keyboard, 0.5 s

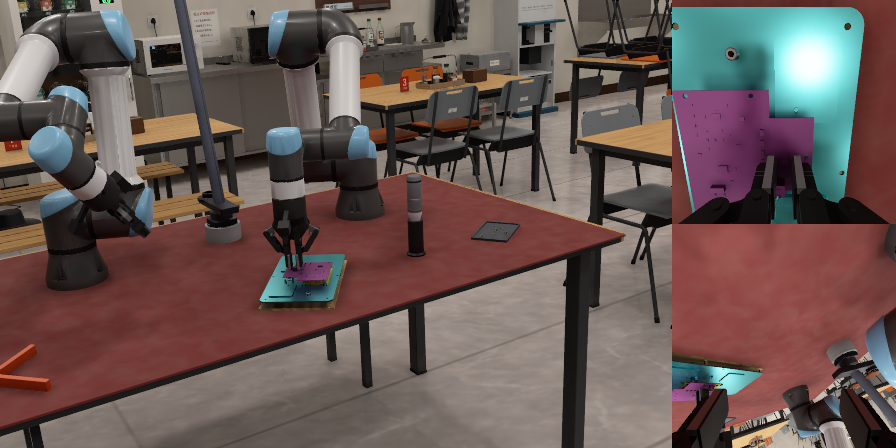R -462 452 1549, 29 72 63, -66 -33 68, 81. L -134 591 1640, 0 100 -1, -99 0 11, 11. Camera 1427, -2 30 95, 100 6 0

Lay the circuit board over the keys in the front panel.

R> a36 r3 s18 k24 q29 l10 L> x4
